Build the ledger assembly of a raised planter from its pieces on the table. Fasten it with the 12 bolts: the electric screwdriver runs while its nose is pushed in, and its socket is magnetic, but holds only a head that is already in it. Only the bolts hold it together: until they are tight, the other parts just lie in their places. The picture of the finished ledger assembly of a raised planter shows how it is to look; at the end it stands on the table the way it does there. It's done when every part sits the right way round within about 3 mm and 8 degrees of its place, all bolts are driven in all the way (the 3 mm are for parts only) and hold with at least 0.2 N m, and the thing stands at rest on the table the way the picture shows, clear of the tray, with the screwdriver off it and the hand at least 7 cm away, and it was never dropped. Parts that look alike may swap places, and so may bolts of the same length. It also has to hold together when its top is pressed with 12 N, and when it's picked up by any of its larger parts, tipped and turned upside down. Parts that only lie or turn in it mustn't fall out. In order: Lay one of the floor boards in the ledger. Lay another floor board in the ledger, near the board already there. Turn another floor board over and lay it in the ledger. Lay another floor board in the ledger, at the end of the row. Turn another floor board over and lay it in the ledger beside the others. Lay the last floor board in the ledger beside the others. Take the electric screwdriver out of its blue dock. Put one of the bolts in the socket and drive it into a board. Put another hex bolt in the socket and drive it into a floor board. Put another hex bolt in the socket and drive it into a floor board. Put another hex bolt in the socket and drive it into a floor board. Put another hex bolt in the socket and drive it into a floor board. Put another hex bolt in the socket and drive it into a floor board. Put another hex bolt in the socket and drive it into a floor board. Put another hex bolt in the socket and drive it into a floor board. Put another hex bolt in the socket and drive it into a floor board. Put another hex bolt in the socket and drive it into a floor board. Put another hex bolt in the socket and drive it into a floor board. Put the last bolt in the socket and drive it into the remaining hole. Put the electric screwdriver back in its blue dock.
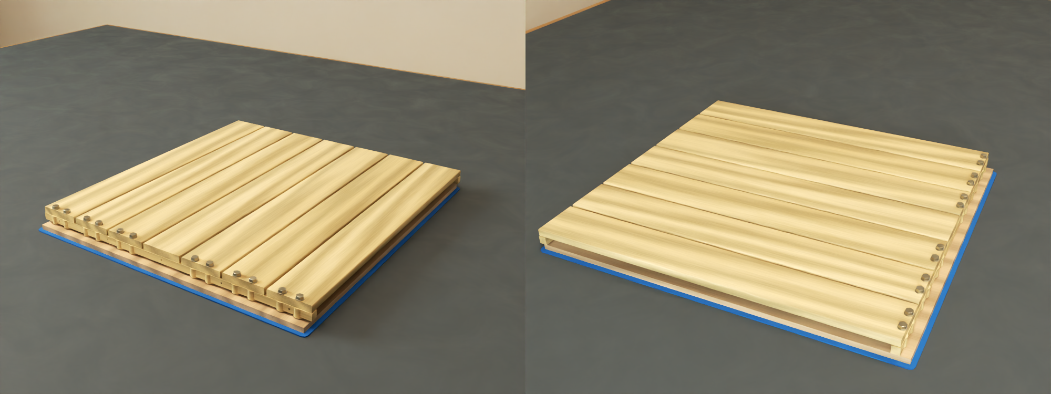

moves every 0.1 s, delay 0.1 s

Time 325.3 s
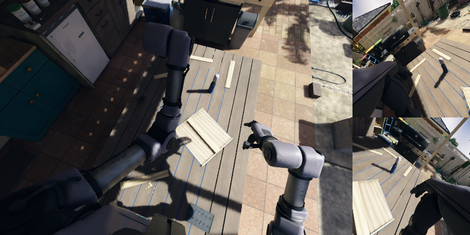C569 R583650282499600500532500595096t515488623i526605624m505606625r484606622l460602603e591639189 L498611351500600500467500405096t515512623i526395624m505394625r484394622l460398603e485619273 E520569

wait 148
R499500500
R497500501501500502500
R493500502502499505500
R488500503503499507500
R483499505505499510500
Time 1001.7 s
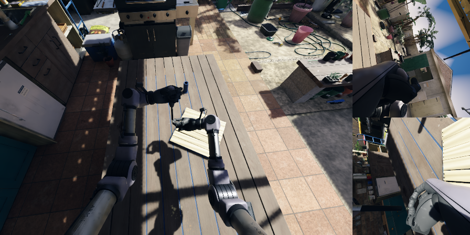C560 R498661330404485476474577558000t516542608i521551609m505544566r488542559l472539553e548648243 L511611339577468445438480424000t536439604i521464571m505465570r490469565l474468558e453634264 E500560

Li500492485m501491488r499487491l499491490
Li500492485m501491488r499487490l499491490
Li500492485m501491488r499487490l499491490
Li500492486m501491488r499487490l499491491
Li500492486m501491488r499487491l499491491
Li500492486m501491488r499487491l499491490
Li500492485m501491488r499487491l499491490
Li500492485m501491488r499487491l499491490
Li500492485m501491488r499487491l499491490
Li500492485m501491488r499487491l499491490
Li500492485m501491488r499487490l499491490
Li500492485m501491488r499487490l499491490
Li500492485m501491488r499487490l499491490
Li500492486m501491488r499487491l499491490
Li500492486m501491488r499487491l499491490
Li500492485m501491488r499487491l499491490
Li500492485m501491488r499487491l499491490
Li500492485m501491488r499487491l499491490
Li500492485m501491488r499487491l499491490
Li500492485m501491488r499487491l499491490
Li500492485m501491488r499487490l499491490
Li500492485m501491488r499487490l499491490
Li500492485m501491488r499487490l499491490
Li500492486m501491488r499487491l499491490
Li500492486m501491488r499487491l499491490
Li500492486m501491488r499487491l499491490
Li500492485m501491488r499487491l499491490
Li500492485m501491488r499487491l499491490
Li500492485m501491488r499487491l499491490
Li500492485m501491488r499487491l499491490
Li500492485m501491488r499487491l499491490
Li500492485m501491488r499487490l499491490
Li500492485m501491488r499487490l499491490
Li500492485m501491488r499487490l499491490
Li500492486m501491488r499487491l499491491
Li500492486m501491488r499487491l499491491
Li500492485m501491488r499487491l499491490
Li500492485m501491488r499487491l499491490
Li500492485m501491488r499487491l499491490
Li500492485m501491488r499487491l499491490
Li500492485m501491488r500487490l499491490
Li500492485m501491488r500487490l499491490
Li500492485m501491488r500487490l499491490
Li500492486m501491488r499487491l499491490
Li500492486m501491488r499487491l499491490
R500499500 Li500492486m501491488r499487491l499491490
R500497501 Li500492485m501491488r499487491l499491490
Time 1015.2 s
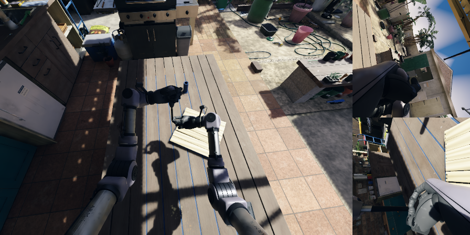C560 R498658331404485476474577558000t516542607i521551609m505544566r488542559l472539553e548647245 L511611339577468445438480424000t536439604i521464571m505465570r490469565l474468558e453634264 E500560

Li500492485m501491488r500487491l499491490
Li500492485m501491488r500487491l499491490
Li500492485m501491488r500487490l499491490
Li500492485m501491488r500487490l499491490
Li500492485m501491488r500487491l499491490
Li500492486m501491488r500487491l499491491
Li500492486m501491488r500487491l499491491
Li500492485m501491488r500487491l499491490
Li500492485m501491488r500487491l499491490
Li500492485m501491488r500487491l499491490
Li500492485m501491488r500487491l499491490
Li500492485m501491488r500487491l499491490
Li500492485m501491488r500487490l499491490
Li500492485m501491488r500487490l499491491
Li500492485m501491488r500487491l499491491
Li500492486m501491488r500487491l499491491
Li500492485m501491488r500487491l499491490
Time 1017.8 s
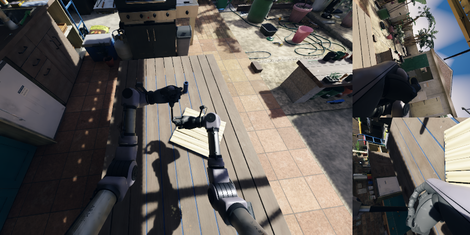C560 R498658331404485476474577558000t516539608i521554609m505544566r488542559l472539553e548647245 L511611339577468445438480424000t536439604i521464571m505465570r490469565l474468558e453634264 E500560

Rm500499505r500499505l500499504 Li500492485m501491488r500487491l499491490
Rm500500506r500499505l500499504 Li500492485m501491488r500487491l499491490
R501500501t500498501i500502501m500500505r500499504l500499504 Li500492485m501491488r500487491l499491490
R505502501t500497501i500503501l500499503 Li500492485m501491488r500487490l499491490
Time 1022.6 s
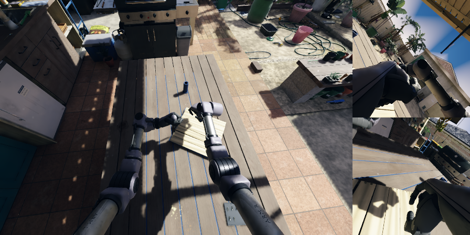C560 R537694361499600500440500580006t516532609i522561610m505543574r489540566l473537559e548632264 L514655326582489444445508417000t536439604i521464571m505465570r490469564l474468558e454642254 E500560

Li500492486m501491488r500487491l499491490
Li500492486m501491488r500487490l499491490
Li500492485m501491488r500487490l499491490
Li500492485m501491488r500487491l499491490
Li500492485m501491488r500487491l499491491
Li500492486m501491488r500487491l499491491
Li500492486m501491488r500487491l499491491
Li500492485m501491488r500487491l499491490
Li500492485m501491488r500487491l499491490
Li500492485m501491488r500487491l499491490
Li500492485m501491488r500487491l499491490
Li500492486m501491488r500487490l499491490
Li500492486m501491488r500487490l499491490
Li500492485m501491488r500487491l499491490
Li500492485m501491488r500487491l499491491
Li500492485m501491488r500487491l499491491
Li500492486m501491488r500487491l499491491
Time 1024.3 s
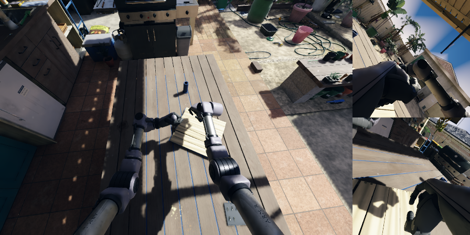C560 R537694361499600500440500580006t516532609i522561610m505543574r489540566l473537559e548632264 L514655326582489444445508417000t536439604i521464571m505465570r490469564l474468558e454642254 E500560

Li500492486m501491488r500487491l499491490
Li500492485m501491488r500487491l499491490
Li500492485m501491488r500487491l499491490
Li500492485m501491488r500487491l499491490
Li500492485m501491488r500487490l499491490
Li500492486m501491488r500487490l499491490
Li500492486m501491488r500487491l499491490
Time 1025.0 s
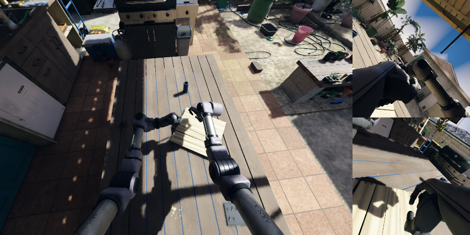C560 R537694361499600500440500580006t516532609i522561610m505543574r489540566l473537559e548632264 L514655326582489444445508417000t536439604i521464571m505465570r490469564l474468558e454642254 E500560

Li500492486m501491488r500487491l499491491
Li500492485m501491488r500487491l499491491
Li500492485m501491488r500487491l499491490
Li500492485m501491488r500487491l499491490
L498502499i500492486m501491488r500487491l499491490
L496505498i500492486m501491488r500487491l499491490
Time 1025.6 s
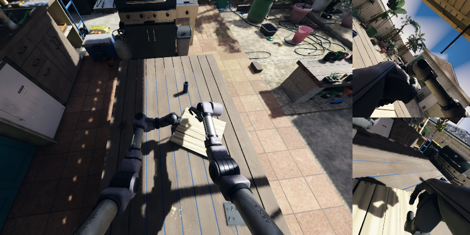C560 R537694361499600500440500580006t516532609i522561610m505543574r489540566l473537559e548632264 L514655326582489444445508417000t536439604i521464571m505465570r490469564l474468558e454642254 E500560

L495507497i500492485m501491488r500487491l499491490
L497506498i500492485m501491488r500487491l499491490
L499504499i500492485m501491488r500487491l499491490
Li500492486m501491488r500487490l499491491
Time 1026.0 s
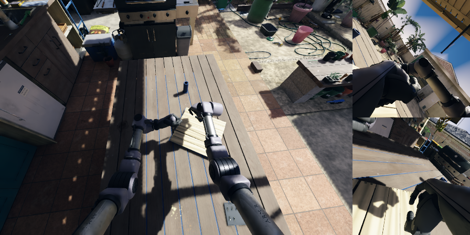C560 R537694361499600500440500580006t516532609i522561610m505543574r489540566l473537559e548632264 L512658324582489444445507417000t536439604i521464571m505465570r490469564l474468558e453642254 E500560

Li500492486m501491488r500487490l499491491
Li500492485m501491488r500487491l499491490
Li500492485m501491488r500487491l499491490
Li500492485m501491488r500487491l499491490
Li500492486m501491488r500487491l499491490
Li500492486m501491488r500487491l499491491
Li500492485m501491488r500487491l499491491
Li500492485m501491488r500487491l499491490
Li500492485m501491488r500487490l499491490
Li500492485m501491488r500487490l499491490
Li500492486m501491488r500487491l499491490
Li500492486m501491488r500487491l499491491
Li500492486m501491488r500487491l499491491
Li500492485m501491488r500487491l499491490
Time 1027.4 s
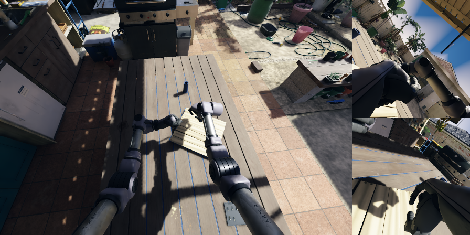C560 R537694361499600500440500580006t516532609i522561610m505543574r489540566l473537559e548632264 L512658324582489444445508417000t536439604i521464571m505465570r490469564l474468558e453642254 E500560

Li500492485m501491488r500487491l499491490
Li500492485m501491488r500487491l499491490
Li500492485m501491488r500487491l499491490
Li500492486m501491488r500487491l499491490
L500500501i500492486m501491488r500487491l499491490
Li500492485m501491488r500487491l499491490
Li500492485m501491488r500487490l499491490
Li500492485m501491488r500487490l499491490
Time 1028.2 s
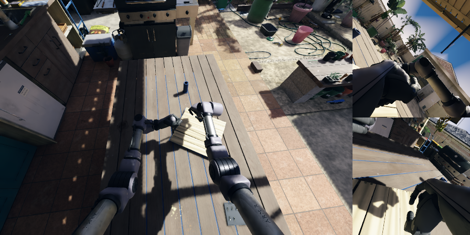C560 R537694361499600500440500580006t516532609i522561610m505543574r489540566l473537559e548632264 L512659325582489444445508417000t536439604i521464571m505465570r490469564l474468558e453642255 E500560

Li500492486m501491488r500487491l499491491
Li500492486m501491488r500487491l499491491
Li500492486m501491488r500487491l499491491
Li500492485m501491488r500487491l499491490
Li500492485m501491488r500487491l499491490
Li500492485m501491488r500487491l499491490
Li500492485m501491488r500487491l499491490
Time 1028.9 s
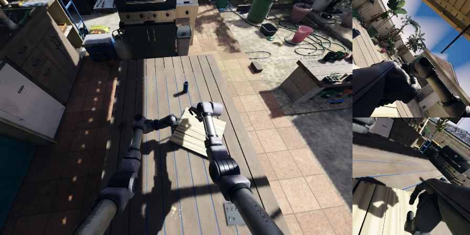C560 R537694361499600500440500580006t516532609i522561610m505543574r489540566l473537559e548632264 L512659325582489444445508417000t536439604i521464571m505465570r490469564l474468558e453642255 E500560

Li500492485m501491488r500487491l499491490
Li500492486m501491488r500487491l499491490
Li500492486m501491488r500487490l499491490
Li500492485m501491488r500487490l499491490
Li500492485m501491488r500487491l499491490
Li500492486m501491488r500487491l499491491
Li500492486m501491488r500487491l499491491
R500501500 L500500500i500492485m501491488r500487491l499491491
R500503500 L500502500i500492485m501491488r500487491l499491490e500504499
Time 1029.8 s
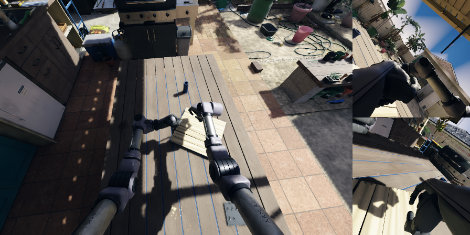C560 R537694361499600500440500580006t516532609i522561610m505543574r489540566l473537559e548632264 L512659325582489444445508417000t536439604i521464571m505465570r490469564l474468558e453642255 E500560

R500505500 L500504500i500492485m501491488r500487491l499491490
R500504500 L500504500i500492485m501491488r500487491l499491490e500505500
L500501501i500492486m501491488r500487491l499491490
Li500492486m501491488r500487491l499491490
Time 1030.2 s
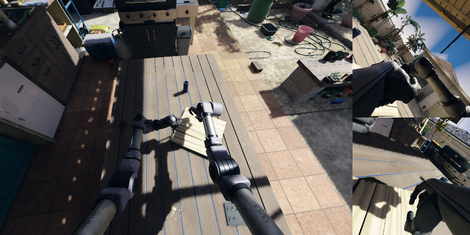C560 R530691362499600500440500580006t516532609i522561610m505543574r489540566l473537559e542629266 L506656325583489445445508417000t536439604i521464571m505465570r489469564l474468558e447639255 E500560

Li500492485m501491488r500487490l499491490
Li500492485m501491488r500487490l499491490
Li500492485m501491488r500487491l499491490
Li500492486m501491488r500487491l499491491
Li500492486m501491488r500487491l499491491
Li500492486m501491488r500487491l499491491
Li500492485m501491488r500487491l499491490
Li500492485m501491488r500487491l499491490
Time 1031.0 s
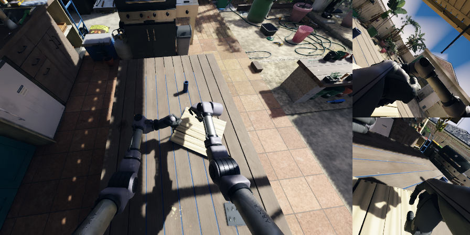C560 R530691362499600500440500580006t516532609i522561610m505543574r489540566l473537559e542629266 L506655325583489445445508417000t536439604i521464571m505465570r489469564l474468558e447639255 E500560

Li500492485m501491488r500487491l499491490
Li500492485m501491488r500487491l499491490
Li500492486m501491488r500487491l499491490
Li500492486m501491488r500487490l499491490
L501500501i500492485m501491488r500487490l499491490
Li500492485m501491488r500487491l499491490
L502499502i500492486m501491488r500487491l499491491
Li500492486m501491488r500487491l499491491
L501499502i500492485m501491488r500487491l499491491
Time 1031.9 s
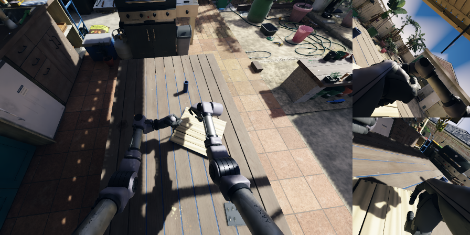C560 R530691362499600500440500580006t516532609i522561610m505543574r489540566l473537559e542629266 L506655326583489445445507417000t536439604i521464571m505465570r490469564l474468558e447639255 E500560

L501499502i500492485m501491488r500487491l499491490
Li500492485m501491488r500487491l499491490
L501500501i500492485m501491488r500487491l499491490
Li500492486m501491488r500487491l499491490
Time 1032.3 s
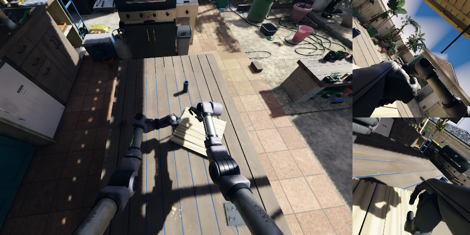C560 R530691362499600500440500580006t516532609i522561610m505543574r489540566l473537559e542629266 L507655327583489445445507417000t536439604i521464571m505465570r490469564l474468558e447638256 E500560

Li500492486m501491488r500487491l499491490
Li500492485m501491488r500487491l499491491
Li500492485m501491488r500487491l499491491
Li500492485m501491488r500487491l499491490
Li500492485m501491488r500487490l499491490
Li500492486m501491488r500487490l499491490
Li500492486m501491488r500487491l499491490
Li500492486m501491488r500487491l499491491
Li500492485m501491488r500487491l499491491
Li500492485m501491488r500487491l499491491
Li500492485m501491488r500487491l499491490
R500501500 L500501500i500492485m501491488r500487491l499491490
R500503500 L500503500i500492486m501491488r500487491l499491490e500504499
R500505500 L500504500i500492486m501491488r500487491l499491490
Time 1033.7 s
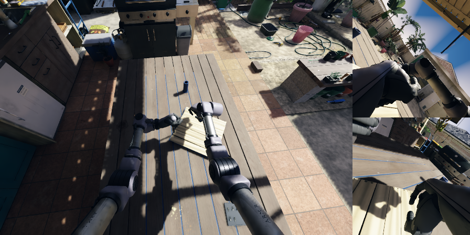C560 R530691362499600500440500580006t516532609i522561610m505543574r489540566l473537559e542629266 L507656327583489445445507417000t536439604i521464571m505465570r490469564l474468558e447638256 E500560

R500505500e500506500 L500505500i500492486m501491488r500487491l499491491e500506499
R500499500e500500500 L500500500i500492485m501491488r500487491l499491491e500500500
Li500492485m501491488r500487491l499491491
Li500492485m501491488r500487491l499491490
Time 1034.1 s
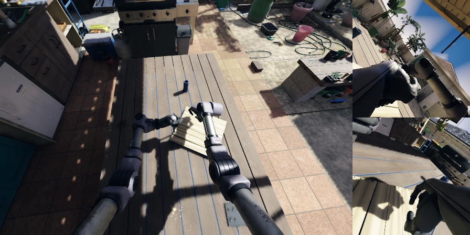C560 R532687358499600500440500580006t516532609i522561610m505543574r489540566l473537559e544625261 L509651323583489445445507417000t536439604i521464571m505465570r489469564l474468558e449635252 E500560

Li500492485m501491488r500487490l499491490
Li500492486m501491488r500487490l499491490
Li500492486m501491488r500487491l499491490
Li500492486m501491488r500487491l499491491
Li500492485m501491488r500487491l499491491
Li500492485m501491488r500487491l499491491
Li500492485m501491488r500487491l499491490
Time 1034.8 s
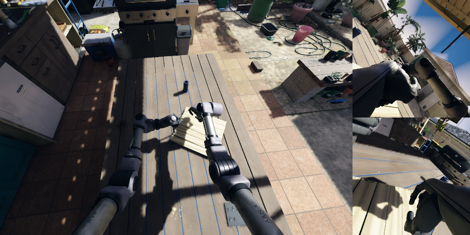C560 R530691362499600500440500580006t516532609i522561610m505543574r489540566l473537559e542629265 L507656326583489445445507417000t536439604i521464571m505465570r490469564l474468558e447638256 E500560

Li500492485m501491488r500487491l499491490
Li500492486m501491488r500487491l499491490
Li500492486m501491488r500487491l499491490
Li500492485m501491488r500487491l499491490
Li500492485m501491488r500487491l499491490
Li500492485m501491488r500487491l499491491
L499500501i500492486m501491488r500487491l499491491
Li500492486m501491488r500487490l499491491
L500500501i500492485m501491488r500487490l499491490
Li500492485m501491488r500487490l499491490
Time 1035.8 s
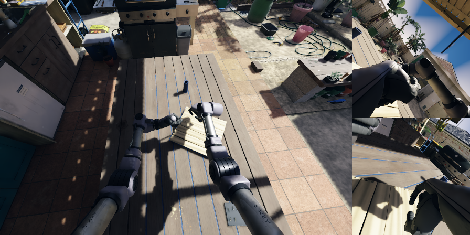C560 R530691362499600500440500580006t516532609i522561610m505543574r489540566l473537559e542629265 L507656327583489445445507417000t536439604i521464571m505465570r490469564l474468558e447638256 E500560

L501500500i500492485m501491488r500487491l499491490
Li500492486m501491488r500487491l499491490
L501499499i500492486m501491488r500487491l499491491
L500499499i500492486m501491488r500487491l499491491
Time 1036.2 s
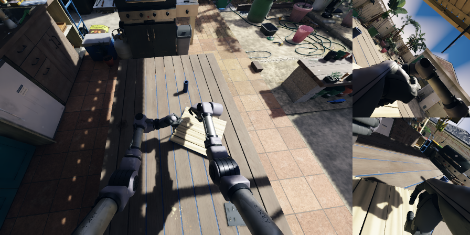C560 R530691362499600500440500580006t516532609i522561610m505543574r489540566l473537559e542629265 L507656327583489445445507416000t536439604i521464571m505465570r490469564l474468558e448638256 E500560

L499500499i500492485m501491488r500487491l499491491
Li500492485m501491488r500487491l499491490
L499500500i500492485m501491488r500487491l499491490
L499501501i500492485m501491488r500487491l499491490
L499501502i500492486m501491488r500487491l499491490
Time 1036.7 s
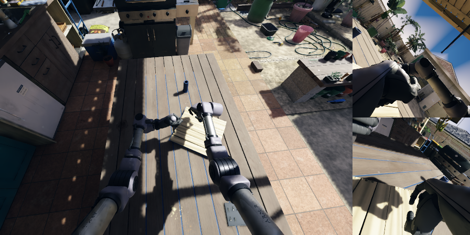C560 R530691362499600500440500580006t516532609i522561610m505543574r489540566l473537559e542629265 L507656326583489445445508417000t536439604i521464571m505465570r490469564l474468558e447638256 E500560

L498500501i500492486m501491488r500487491l499491490
Li500492486m501491489r500487491l499491490
L498500501i500492485m501491489r500487491l499491490
Li500492485m501491488r500487491l499491490
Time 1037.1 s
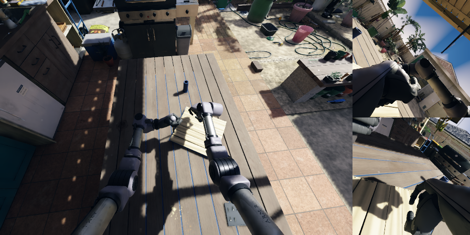C560 R530691362499600500440500580006t516532609i522561610m505544574r489540566l473537559e542629265 L506656327583489445445508417000t536439604i521464571m505465570r489469564l474468558e447638257 E500560

Li500492485m501491488r500487490l499491490
Li500492486m501491488r500487490l499491490
Li500492486m501491488r500487491l499491490
Li500492486m501491488r500487491l499491491
Li500492485m501491488r500487491l499491491
Li500492485m501491488r500487491l499491490
Li500492485m501491488r500487491l499491490
Li500492486m501491488r500487490l499491490
Li500492486m501491488r500487490l499491490
Li500492486m501491488r500487490l499491490
Li500492485m501491488r500487491l499491490
Li500492485m501492488r500487491l499491490
L501501500i500492485m501492488r500487491l499491490
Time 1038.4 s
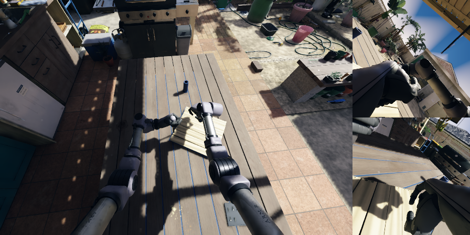C560 R530691362499600500440500580006t516532609i522561610m505543574r489540566l473537559e542629265 L506655327583488445445507417000t536439604i521464571m505465570r490469564l474468558e447638257 E500560

L502502499i500492486m501492488r500487491l499491490
L502503499i500492486m501491488r500487491l499491490
L501504499i500492485m501491488r500487491l499491490
L500504498i500492485m501491488r500487491l499491490
